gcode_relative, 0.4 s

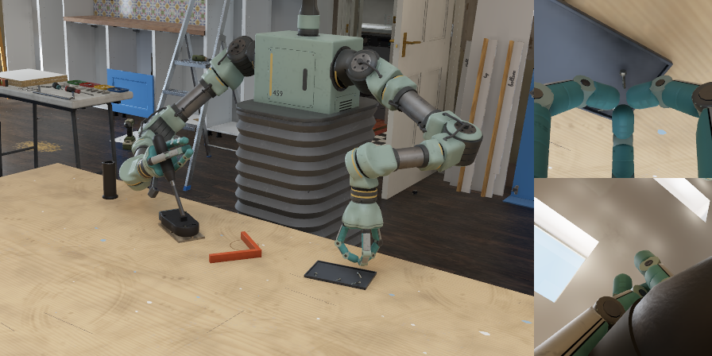R 516 -41 240, 15 86 48, -99 16 1, 26, tips 0 27 135, 13 12 156, -16 9 156. L 424 440 36, 6 5 -100, -95 30 -4, 8, tips 0 12 133, 10 -6 132, -10 -6 133. Base. Camera 1760 1157 689, -77 -57 -29, -60 80 3

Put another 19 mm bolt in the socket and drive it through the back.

T1 G91 G1 X0.0 Y0.0 Z0.0 A0.0 B0.0 C0.0 S27.6
T2 G91 G1 X3.4 Y3.4 Z-11.6 A2.0 B-2.5 C-0.1 S7.7
